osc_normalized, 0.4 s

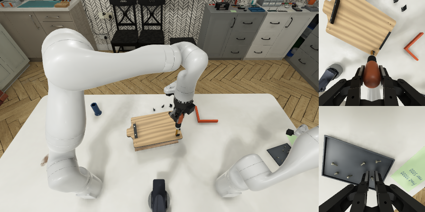R 228 -756 788, 0 1 -100, 58 -81 -1, 12. L 307 -99 1026, 0 1 -100, 65 -76 0, 34. Camera -84 -1 1581, 63 -1 -77, -1 -100 0

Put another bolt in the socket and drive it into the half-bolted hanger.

[0.000, 0.000, 0.000, 0.000, 0.000, 0.000, 0.72, -0.001, -0.001, 0.009, 0.000, 0.000, 0.000, 0.99]
